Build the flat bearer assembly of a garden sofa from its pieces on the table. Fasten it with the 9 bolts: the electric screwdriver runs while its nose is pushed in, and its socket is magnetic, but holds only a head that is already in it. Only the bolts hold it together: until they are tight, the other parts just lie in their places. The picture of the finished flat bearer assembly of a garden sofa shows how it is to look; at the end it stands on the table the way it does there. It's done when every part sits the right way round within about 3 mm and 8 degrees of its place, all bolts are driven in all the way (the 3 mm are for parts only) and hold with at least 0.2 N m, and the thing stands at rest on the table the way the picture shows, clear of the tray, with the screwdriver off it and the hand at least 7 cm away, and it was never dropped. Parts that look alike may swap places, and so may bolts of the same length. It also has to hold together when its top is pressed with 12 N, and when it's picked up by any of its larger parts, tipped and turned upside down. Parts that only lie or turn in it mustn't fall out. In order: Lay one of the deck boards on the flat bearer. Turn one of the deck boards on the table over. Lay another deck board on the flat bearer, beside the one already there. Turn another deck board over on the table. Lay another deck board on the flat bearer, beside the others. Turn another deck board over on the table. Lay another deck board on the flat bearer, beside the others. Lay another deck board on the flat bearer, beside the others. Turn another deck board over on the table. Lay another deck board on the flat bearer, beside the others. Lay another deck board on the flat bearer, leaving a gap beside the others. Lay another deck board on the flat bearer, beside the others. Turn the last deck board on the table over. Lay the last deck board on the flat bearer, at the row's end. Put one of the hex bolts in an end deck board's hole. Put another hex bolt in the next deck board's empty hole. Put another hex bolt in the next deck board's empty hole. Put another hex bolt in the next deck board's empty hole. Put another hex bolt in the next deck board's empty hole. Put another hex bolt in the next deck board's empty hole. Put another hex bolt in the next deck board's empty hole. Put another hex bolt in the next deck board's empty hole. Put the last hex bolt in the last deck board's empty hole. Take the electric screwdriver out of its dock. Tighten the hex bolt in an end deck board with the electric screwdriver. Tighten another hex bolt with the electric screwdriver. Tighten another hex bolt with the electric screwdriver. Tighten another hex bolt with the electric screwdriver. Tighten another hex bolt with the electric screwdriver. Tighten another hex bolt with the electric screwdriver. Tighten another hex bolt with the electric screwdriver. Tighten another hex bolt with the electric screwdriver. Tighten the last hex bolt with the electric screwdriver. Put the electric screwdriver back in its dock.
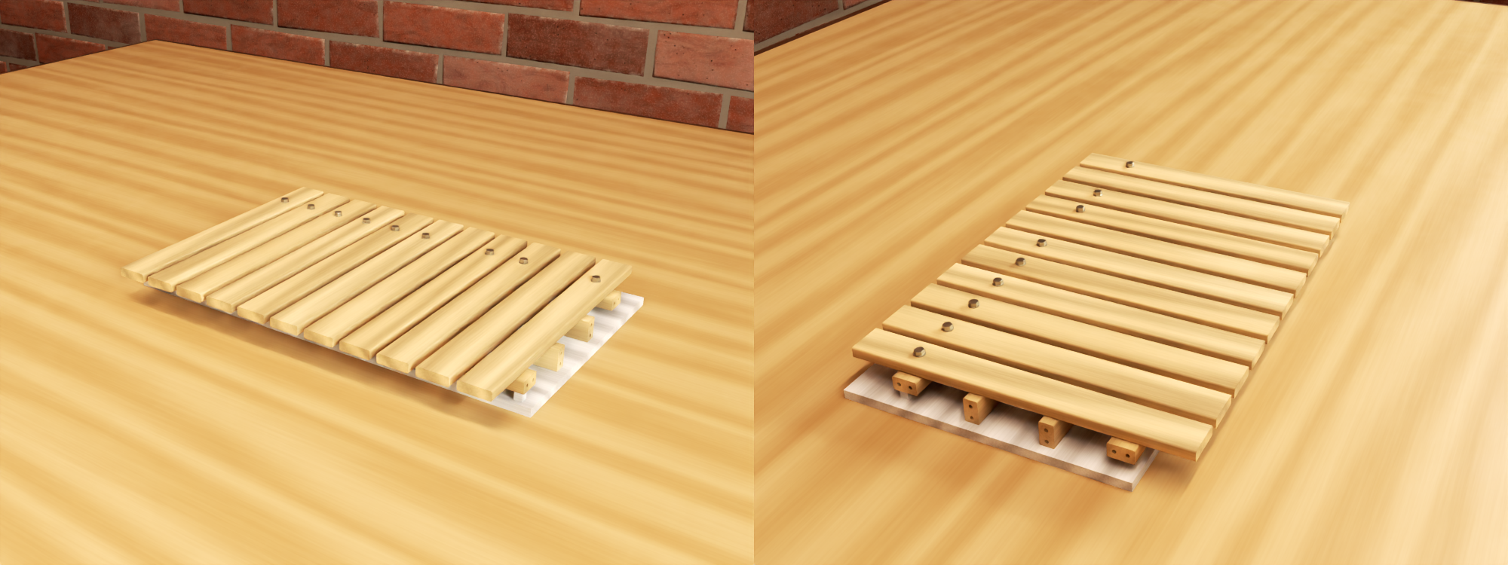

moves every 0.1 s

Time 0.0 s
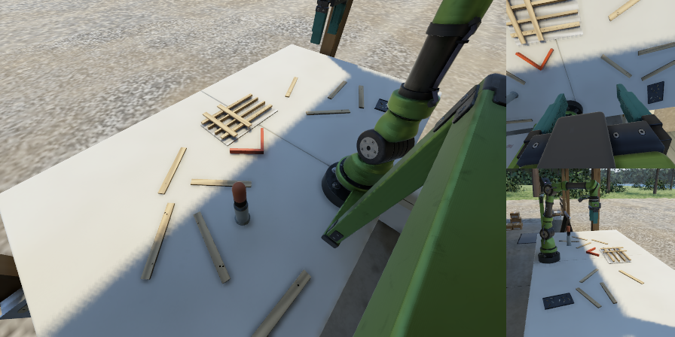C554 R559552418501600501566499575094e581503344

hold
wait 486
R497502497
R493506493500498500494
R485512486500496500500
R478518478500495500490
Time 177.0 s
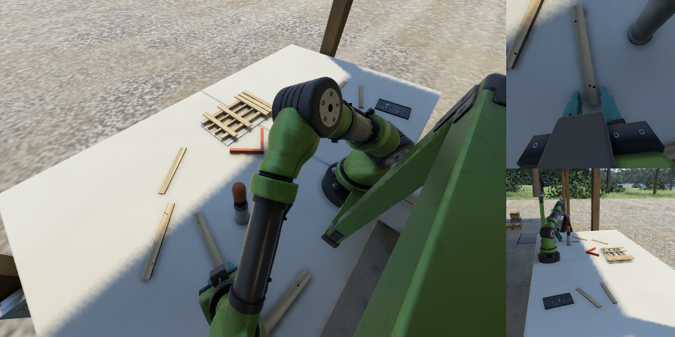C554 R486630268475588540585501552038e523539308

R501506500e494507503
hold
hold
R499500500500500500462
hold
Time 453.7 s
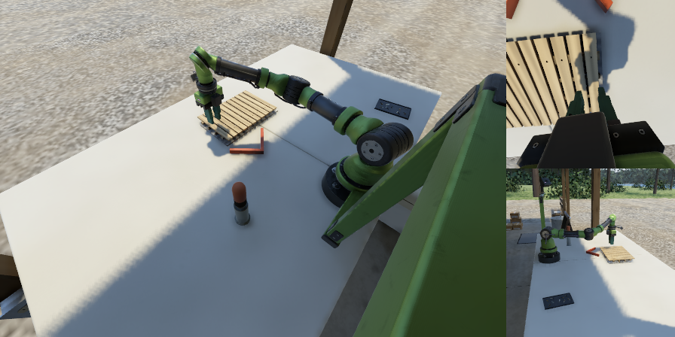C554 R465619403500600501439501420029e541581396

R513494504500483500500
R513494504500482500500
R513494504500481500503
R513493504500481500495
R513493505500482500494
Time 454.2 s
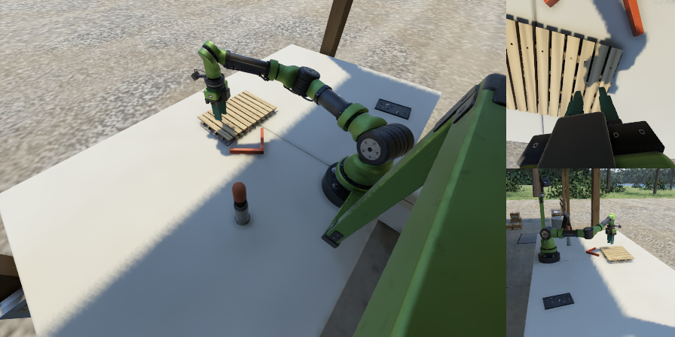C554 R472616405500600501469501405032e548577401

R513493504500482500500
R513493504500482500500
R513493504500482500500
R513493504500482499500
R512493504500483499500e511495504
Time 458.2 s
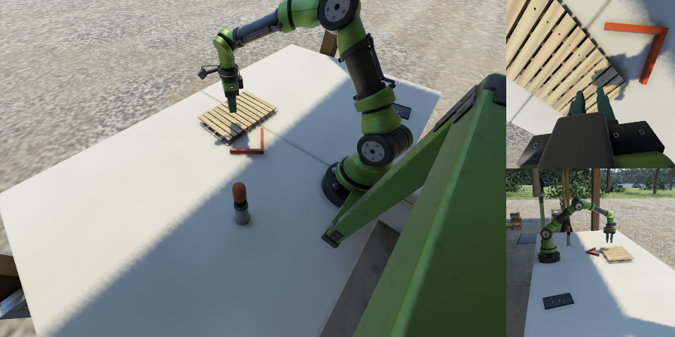C554 R484610409500600501523501403025e550527377

Re489494484
hold
hold
hold
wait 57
R504500503500501501500
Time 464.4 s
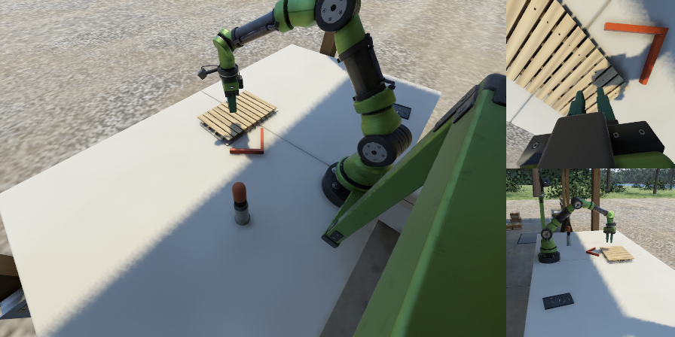C554 R484610409500600501523501403025e548525373

R510500506500504502500
R520501512499508504500
R529502518499511506500
R536504523499514508500
R540505526499515508500
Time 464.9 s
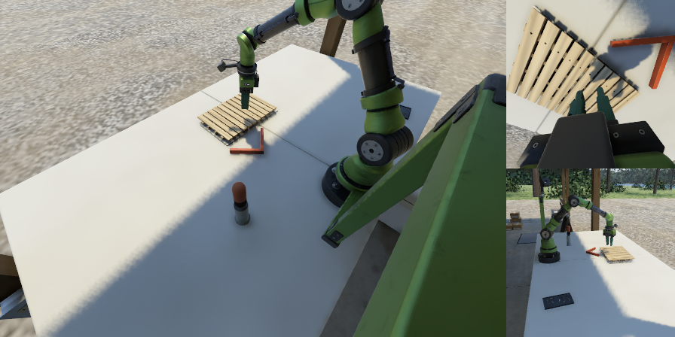C554 R498611418490599500505501400025e557521374

R542505526500516508500
R544505525501516508500
R544504523501516509500
R544503522501516509500
R544503521502515508500
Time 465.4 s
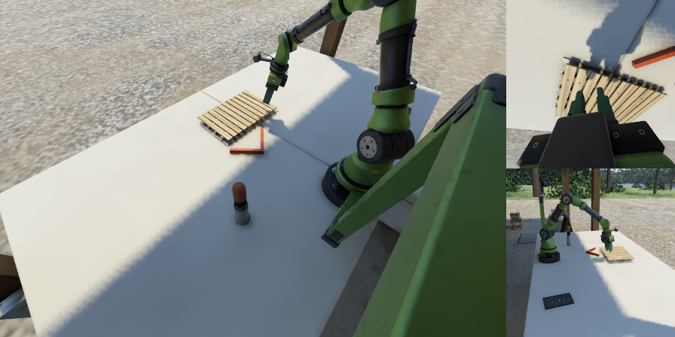C554 R521614430475597507475501403025e573516374

R545504521503515508500e529496499
R547504519503515508500
R548503518503515507500
R548502517503515507500e520496494
R548502516504516507500e515496493
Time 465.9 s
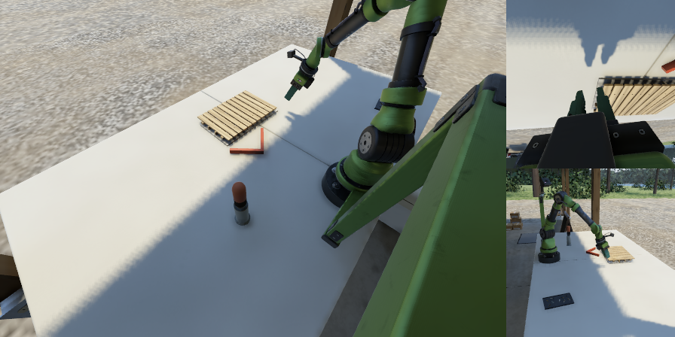C554 R546615440465591521449500414025e587513373

R549502516505516507500e513497494
R550503515505515506500e513499496
R550503514505515506500e513500498
R551503513506515506500
R551503512506515505500
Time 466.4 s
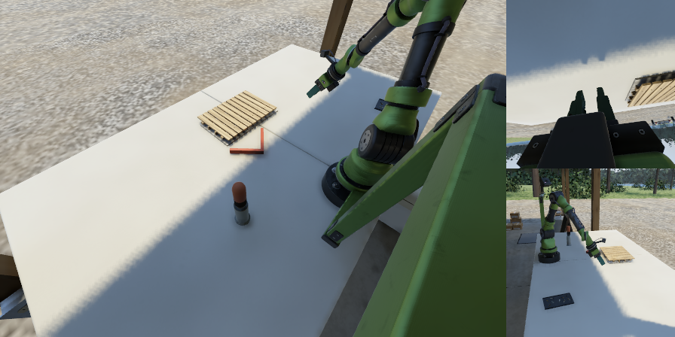C554 R570617447463585538429500430025e594513371

R551503511506515505500
R551503509507515505500
R552504508507515505500
R552504507507515504500
R552503506508515503500e501508511
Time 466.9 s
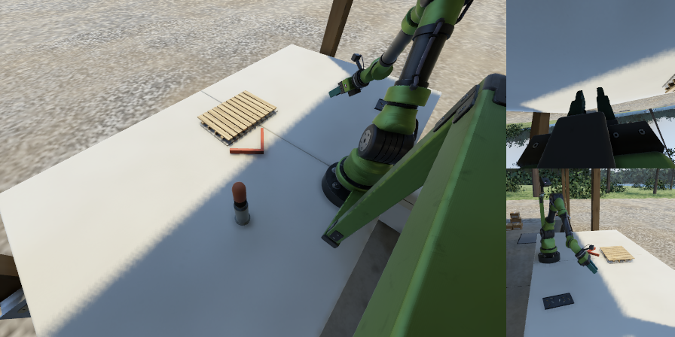C554 R601619452470575559411500454025e598515373

R552502505508515503500e499509514
R553503504508515503500e499512517
R553503502508516502500e499514518
R552502500508516502500e498515519
R553501498508516501500e499519521
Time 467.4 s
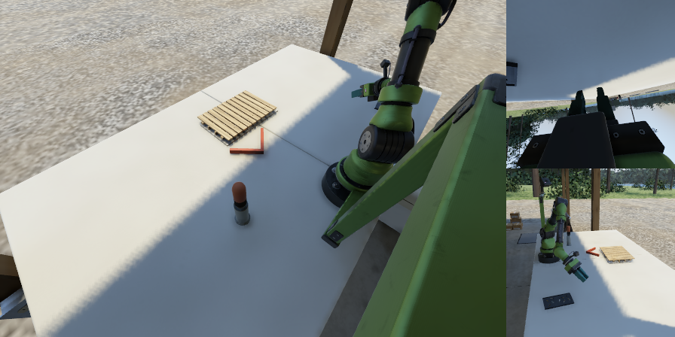C554 R629620453485564575402500481025e597522382

R555502497509516501500e499523524
R554503496509515500500e500528526
R554504494509515500500e500531526
R548506494507514500500e500533525
R540507495506512499500e499533522
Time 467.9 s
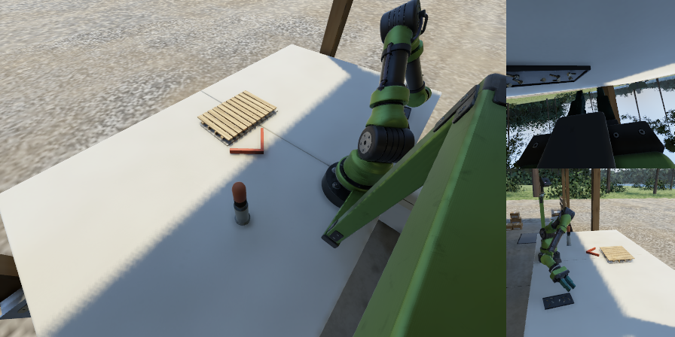C554 R657622451507552585400500508025e597537395

R526507497504508499500
R513506499503504499500e501514508
R505504500501502500500
hold
hold
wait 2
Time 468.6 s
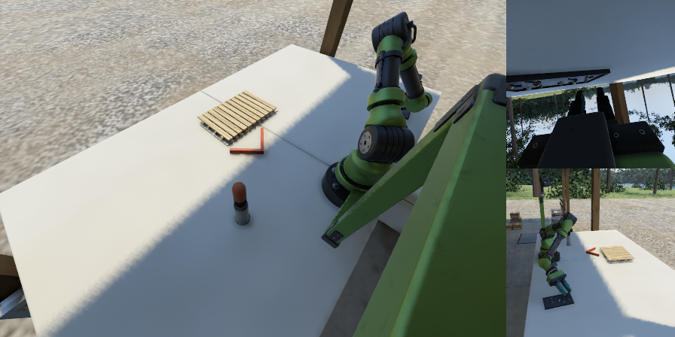C554 R662625450512550586401500514025e598544400

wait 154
R500499500
R501494500
R504488497500501500500
R511482491500502500500
R519481485500504500500e500496498
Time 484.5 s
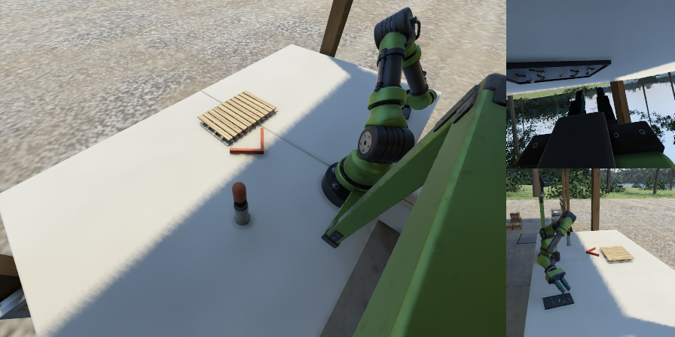C554 R663621450513550586401500515025e598541398

R529488478500506500500e502508504
R532499475500507500500e506522511
R533510475501507500500e510533514
R528517479500506500500e510539514
R519517485500504500500e506535512
